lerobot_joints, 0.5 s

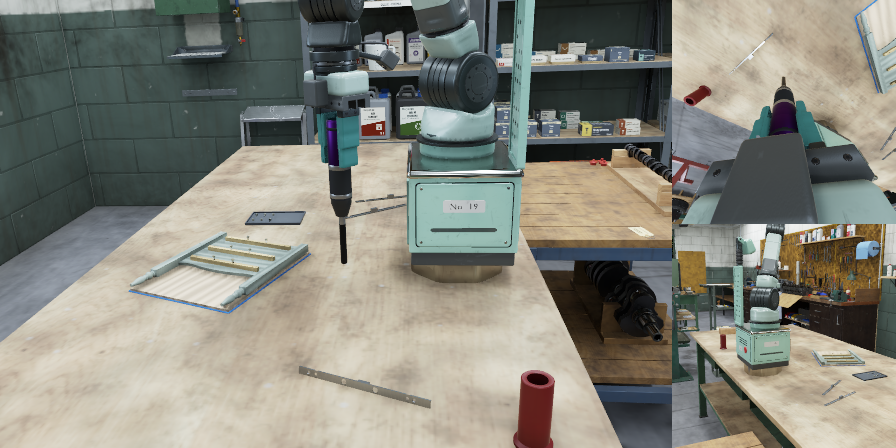R joints -40 18 27 112 -10 51 28, 195 339 1080, 0 0 -100, 69 -73 0, 34. Camera 81 1213 1284, 13 -93 -33, -99 -12 -5
{"j1.pos": -39.6, "j2.pos": 18.4, "j3.pos": 27.0, "j4.pos": 112.5, "j5.pos": -10.3, "j6.pos": 51.3, "j7.pos": 28.4, "grip.pos": 36}

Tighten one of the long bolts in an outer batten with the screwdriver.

{"j1.pos": -24.8, "j2.pos": 16.0, "j3.pos": 25.0, "j4.pos": 116.2, "j5.pos": -8.7, "j6.pos": 49.7, "j7.pos": 4.7, "grip.pos": 26}
